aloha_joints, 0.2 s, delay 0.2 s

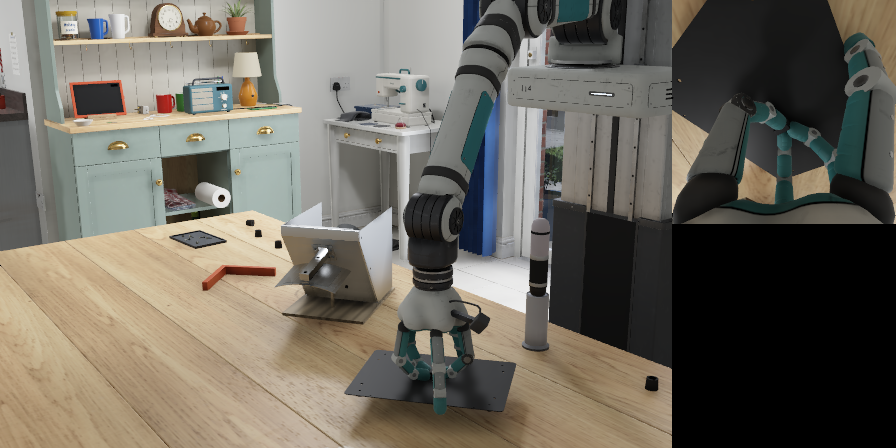R joints -21 82 61 1 37 73, 655 229 40, 0 1 -100, 61 -79 0, 6, tips 0 -10 132, 94 -30 143, 7 9 133, -6 10 133, -97 -31 141. Torso joints 871. Base. Camera 1404 1085 571, -54 -80 -24, -83 56 -2
[-0.363, 1.428, 1.056, 0.014, 0.649, 1.267, 0.04, 0.000, -0.010, 0.132, 0.094, -0.030, 0.143, 0.007, 0.009, 0.133, -0.006, 0.010, 0.133, -0.097, -0.031, 0.141, 0.871, 0.000, 0.000, 0.000]

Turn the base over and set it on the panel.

[-0.365, 1.392, 1.084, -0.001, 0.661, 1.280, 0.00, 0.000, 0.000, 0.125, 0.089, -0.029, 0.145, 0.000, 0.001, 0.124, -0.001, 0.000, 0.125, -0.091, -0.029, 0.145, 0.871, 0.000, 0.000, 0.000]
